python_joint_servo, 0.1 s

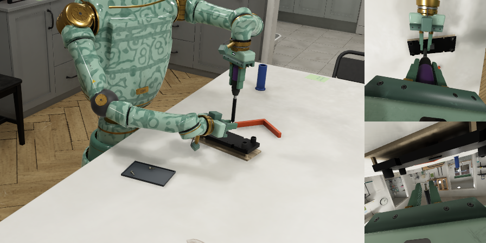R joints 52 10 -49 63 127 -65 116, 546 84 95, 0 97 -25, -100 0 1, 20. L joints 94 19 -70 82 132 -135 11, 546 91 246, 0 0 -100, -99 17 0, 31. Torso joints 281. Base. Camera 1615 -1150 851, -66 62 -42, 67 74 5
right.servo_j([0.900, 0.166, -0.853, 1.094, 2.214, -1.127, 2.021])
right.gripper.move(0.020)
left.servo_j([1.637, 0.338, -1.230, 1.432, 2.306, -2.357, 0.193])
left.gripper.move(0.031)
torso.move(0.281)
base.move(0.000, 0.000, 0.000)

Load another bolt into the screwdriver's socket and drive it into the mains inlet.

right.servo_j([0.896, 0.198, -0.851, 1.127, 2.216, -1.134, 2.034])
left.servo_j([1.663, 0.330, -1.237, 1.412, 2.331, -2.367, 0.194])
left.gripper.move(0.000)
